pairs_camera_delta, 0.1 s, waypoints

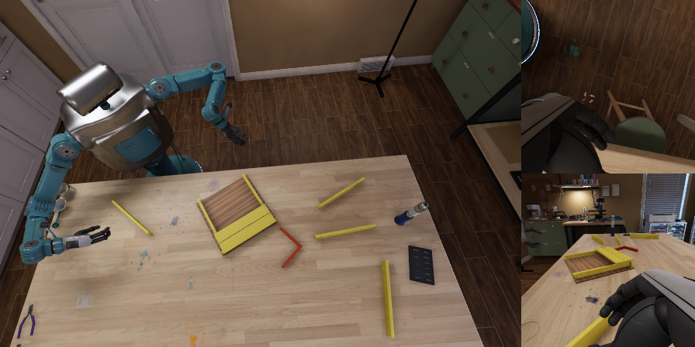R -689 242 1041, 25 -25 93, 96 17 -22, 36, tips 15 21 125, 21 73 125, 4 72 125. L -84 -171 1235, 86 51 9, 26 -28 -93, 44, tips 15 -17 125, 21 -76 125, 4 -76 126. Base. Camera 1157, -6 -45 -89

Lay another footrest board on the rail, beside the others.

R: position x=+0 y=+1 z=+0 rotation rx=+0.9 ry=+0.2 rz=-0.1 grip=+1 thumb thumb_x=+0 thumb_y=+0 thumb_z=+0 middle middle_x=-1 middle_y=+0 middle_z=+0 | L: position x=+0 y=+1 z=+0 rotation rx=-0.3 ry=-0.3 rz=+0.0 grip=+1 thumb thumb_x=+0 thumb_y=+1 thumb_z=+0 index index_x=+0 index_y=+0 index_z=+0 middle middle_x=+0 middle_y=+0 middle_z=+0 | base forward=-4 left=-17 turn_left=+5.0
